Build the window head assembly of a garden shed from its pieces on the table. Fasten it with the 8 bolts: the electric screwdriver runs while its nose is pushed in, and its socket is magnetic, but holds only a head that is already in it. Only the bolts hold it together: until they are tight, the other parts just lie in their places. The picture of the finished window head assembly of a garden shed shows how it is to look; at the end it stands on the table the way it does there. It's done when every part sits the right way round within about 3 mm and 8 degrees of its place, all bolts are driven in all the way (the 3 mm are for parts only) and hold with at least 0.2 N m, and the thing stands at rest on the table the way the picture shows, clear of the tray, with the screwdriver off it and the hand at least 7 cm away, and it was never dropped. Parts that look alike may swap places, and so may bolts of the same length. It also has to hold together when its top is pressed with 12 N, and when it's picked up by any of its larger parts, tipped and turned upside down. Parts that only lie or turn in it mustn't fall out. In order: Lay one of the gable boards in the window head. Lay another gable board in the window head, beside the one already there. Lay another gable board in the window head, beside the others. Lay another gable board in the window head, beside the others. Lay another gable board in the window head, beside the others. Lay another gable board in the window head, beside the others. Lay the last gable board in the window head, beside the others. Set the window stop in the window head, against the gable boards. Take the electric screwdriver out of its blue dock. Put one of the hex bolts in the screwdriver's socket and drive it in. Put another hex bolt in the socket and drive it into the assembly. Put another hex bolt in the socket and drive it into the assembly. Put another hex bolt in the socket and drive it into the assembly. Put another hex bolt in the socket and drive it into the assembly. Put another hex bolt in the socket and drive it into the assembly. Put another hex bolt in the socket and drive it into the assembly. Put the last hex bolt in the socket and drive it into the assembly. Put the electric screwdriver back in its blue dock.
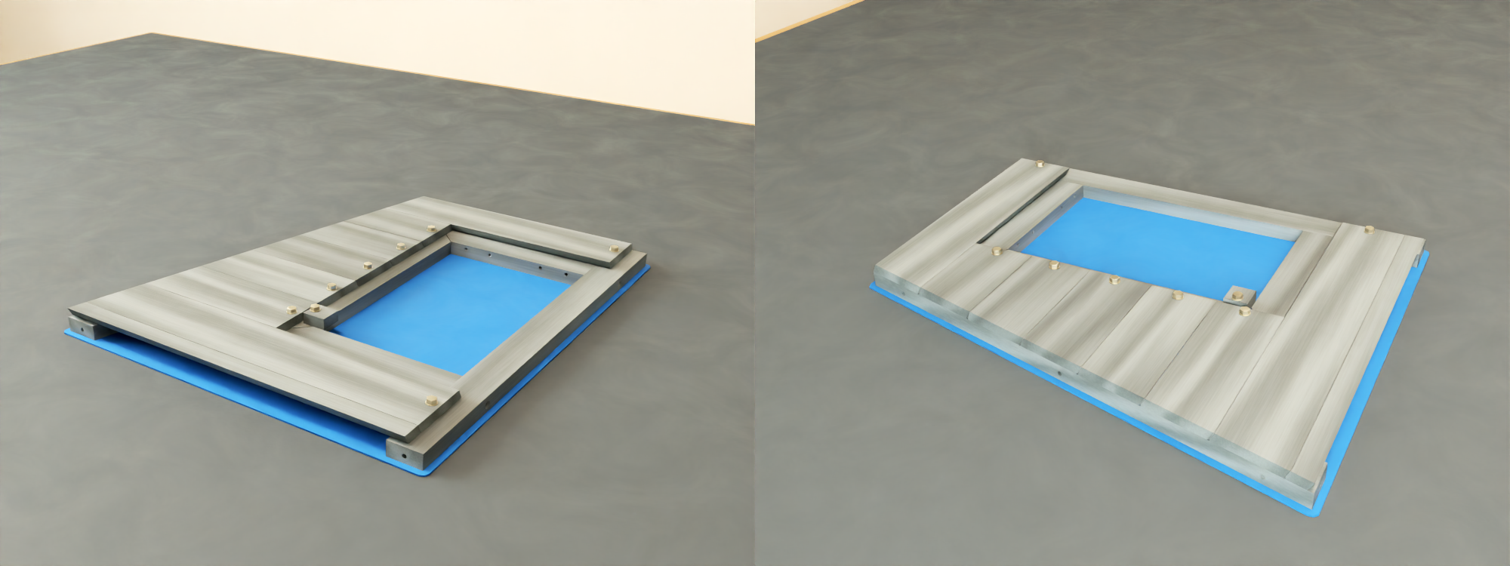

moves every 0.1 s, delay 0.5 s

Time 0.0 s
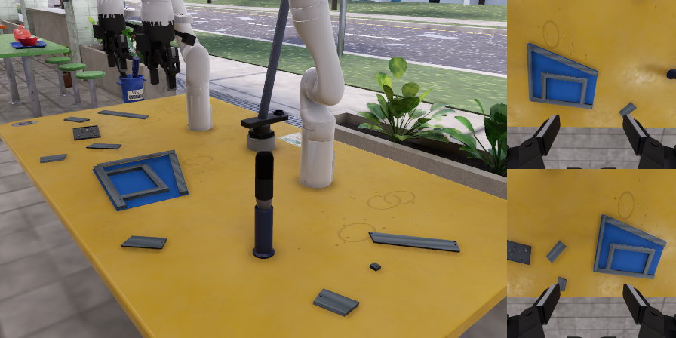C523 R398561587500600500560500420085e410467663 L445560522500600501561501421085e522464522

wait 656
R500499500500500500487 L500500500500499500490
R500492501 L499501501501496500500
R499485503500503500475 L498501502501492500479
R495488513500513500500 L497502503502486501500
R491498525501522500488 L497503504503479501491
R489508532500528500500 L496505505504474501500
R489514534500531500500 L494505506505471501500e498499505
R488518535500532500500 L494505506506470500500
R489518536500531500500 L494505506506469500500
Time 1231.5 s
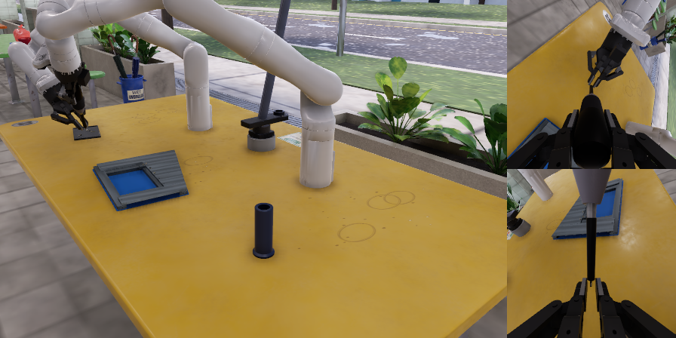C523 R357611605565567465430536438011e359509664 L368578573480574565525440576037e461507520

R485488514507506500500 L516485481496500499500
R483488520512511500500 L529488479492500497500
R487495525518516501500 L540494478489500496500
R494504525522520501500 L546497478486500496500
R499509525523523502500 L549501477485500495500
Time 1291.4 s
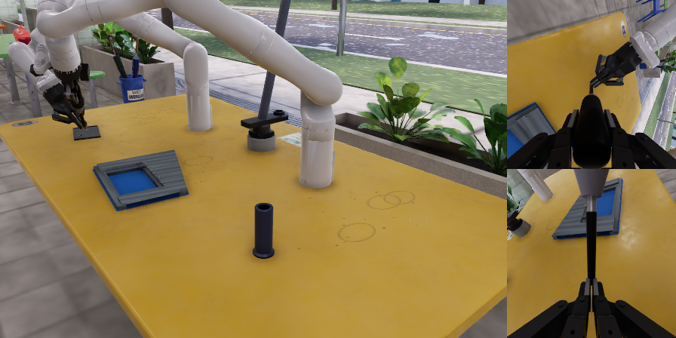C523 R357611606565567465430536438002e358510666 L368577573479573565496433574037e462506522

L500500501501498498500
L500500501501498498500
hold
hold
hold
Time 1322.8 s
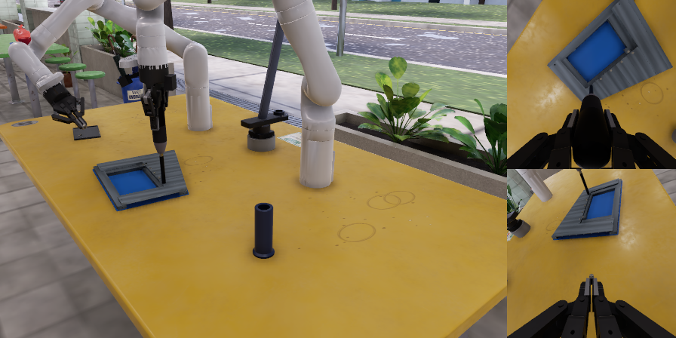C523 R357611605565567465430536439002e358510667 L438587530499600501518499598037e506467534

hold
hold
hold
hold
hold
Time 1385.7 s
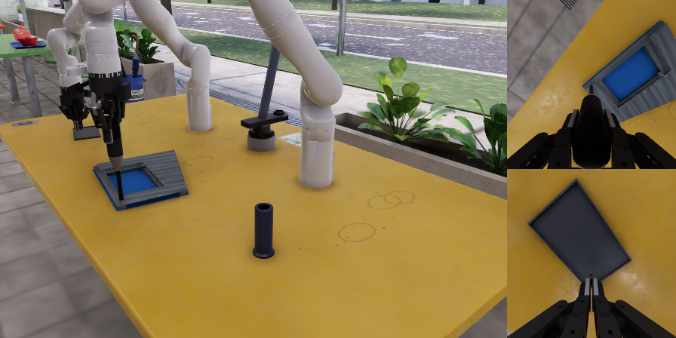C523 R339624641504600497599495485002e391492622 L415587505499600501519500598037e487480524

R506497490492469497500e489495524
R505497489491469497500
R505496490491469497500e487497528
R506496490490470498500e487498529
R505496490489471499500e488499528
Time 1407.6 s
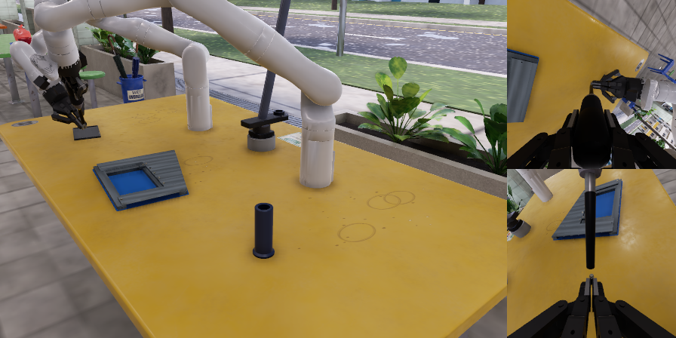C523 R357611605566567465430536439002e352522685 L369574570480575564426446540037e462504527

L499501502
L500501502
R500500500 L500501501
L500501502
hold
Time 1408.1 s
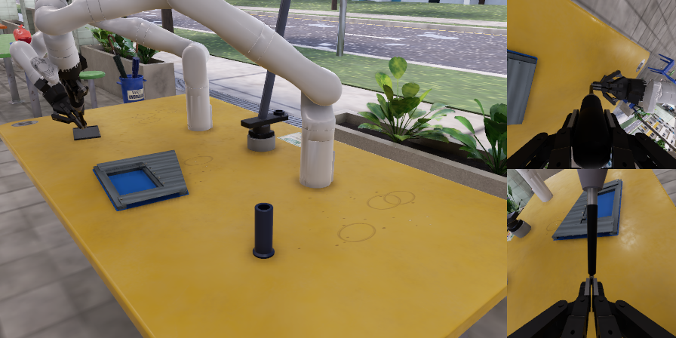C523 R357611605566567465430536439002e352522685 L368576571480575564426446540037e461505527

hold
hold
hold
hold
hold
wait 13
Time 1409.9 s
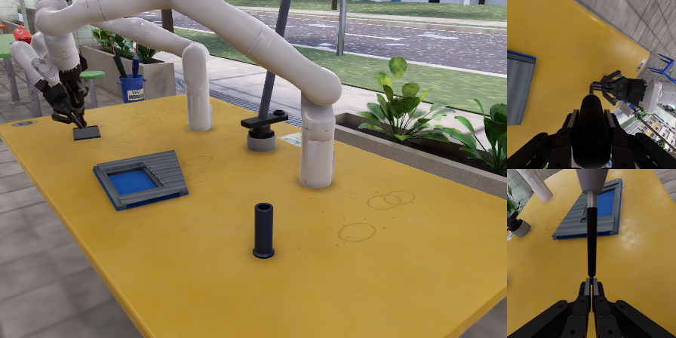C523 R357611605565567465430536439002e352522685 L368577572480574564426446540037e461505527

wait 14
L499499502
L499499503
L500499504
L500499503
hold
L500499503501501501500
L500500502500506506500
L500500501498511510500
L499501501498514512500
L499501501497515513500
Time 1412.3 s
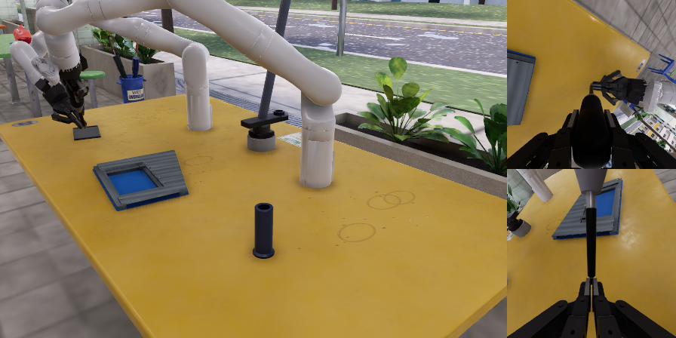C523 R357611606566567465430536439002e352522685 L368576573480575563426446541037e461505528

L500502501497515513500
L500502501497515513500
L500502500497515513500
L500502501497515513500
L500501501497514513500
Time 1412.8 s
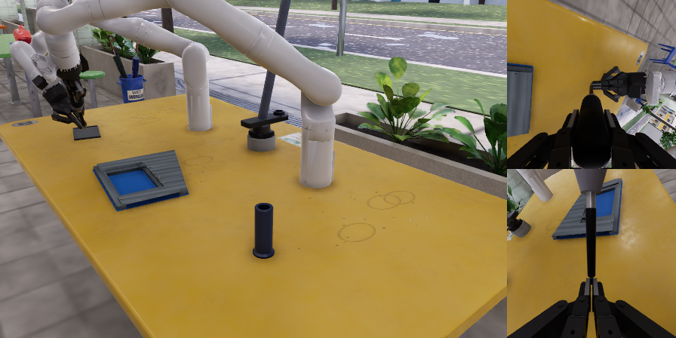C523 R357611606565567465430536439002e352522685 L368576573480575564442439554037e461506527

L500501501497514512500
L500499501496515513500
L500500501496515513500
L500500501497514513500
R500499499 L500501500497514512500
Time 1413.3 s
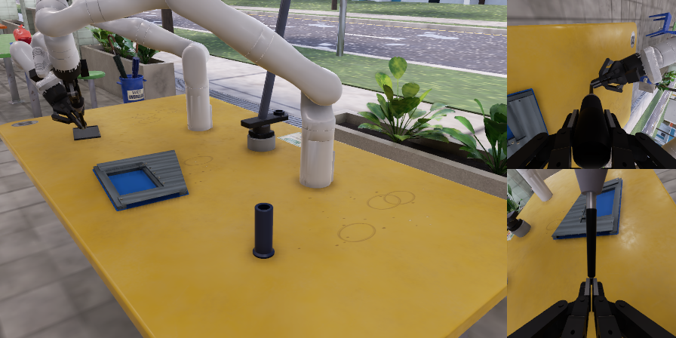C523 R357611605565567465430536439002e352522685 L368577573480574564475433570037e461506525

L499500500497514512500
L499500500497513511500
hold
L500500500500499500500
L500500501501497498500
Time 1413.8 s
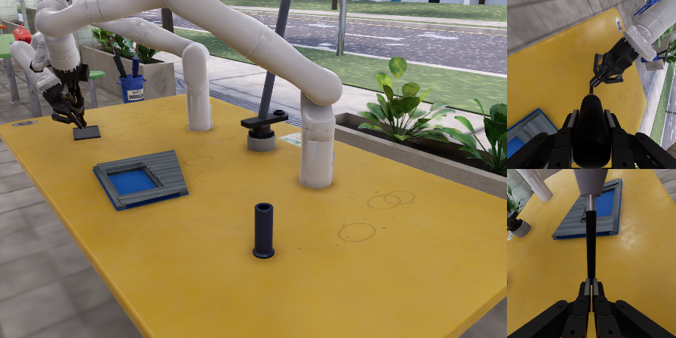C523 R357611606565567465430536439002e352522685 L368577573480574565510436576037e461506523

hold
hold
hold
hold
hold
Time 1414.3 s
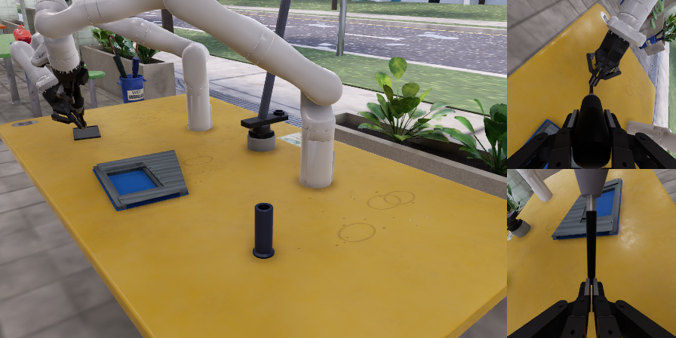C523 R357611605565567465430536439002e352522685 L368577573480573565526440576037e461507522

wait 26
R501500499500500500514
R501500499500500500505
hold
hold
hold
L500497498500500500500
hold
R497498502 L501494496
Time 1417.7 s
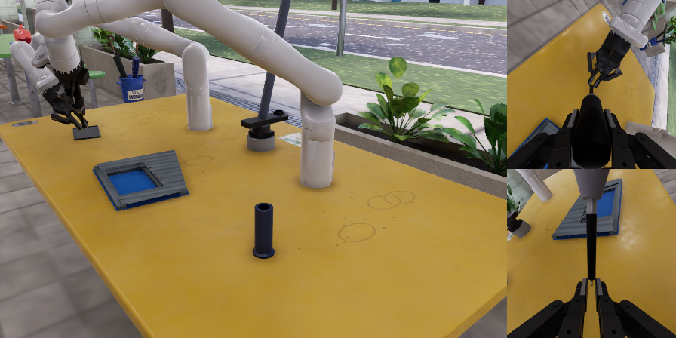C523 R357611605565567465430536438015e352522685 L368578573480573565526440576037e461507522

R494494504 L503491492499500500500
R489488506 L508487487494500498500
R484484507 L514488483486500496500
R483483508 L520493486478500493500
R485484508 L522498487472500491500
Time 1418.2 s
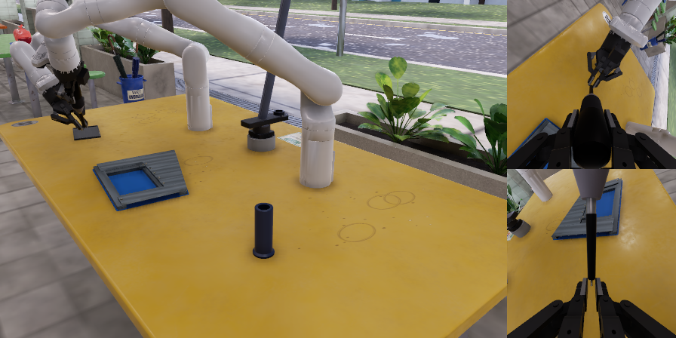C523 R357611605565567465430536439011e352522685 L368577573480574565526440576037e461507522

R489488506 L522502489470500491500
R493493504 L521503489471500491500
R497497502 L518506491476500493500
L514512493482500494500
L508516495488500496500
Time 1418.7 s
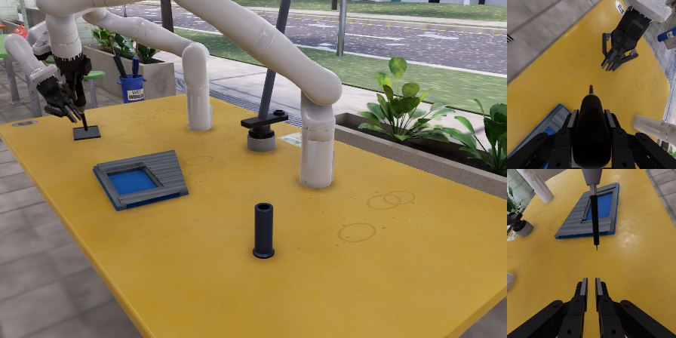C523 R350604609565567465430536439011e352521685 L375573565486588545522459588037e464500533

L503514498
L501508500
hold
L500499500
hold
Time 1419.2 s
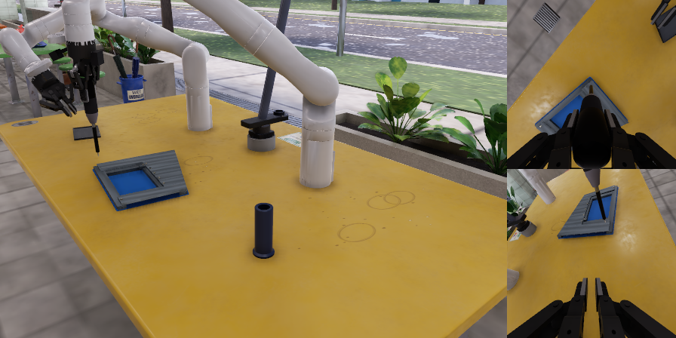C523 R347601610565567465430536439011e352521685 L384577561498600504519497598037e463502551

hold
hold
hold
hold
hold
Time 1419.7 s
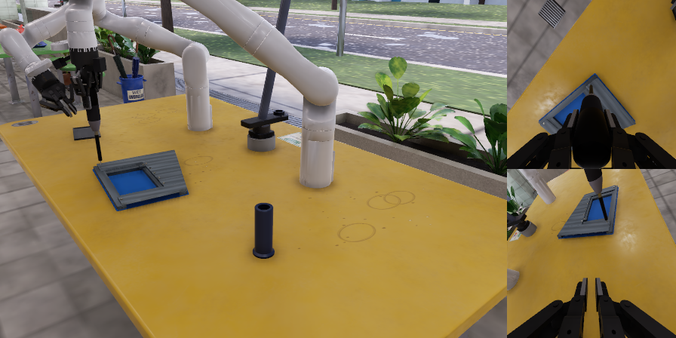C523 R348601610565567465430536439011e352521685 L384580561499600501519499598037e463502551

hold
hold
hold
hold
hold
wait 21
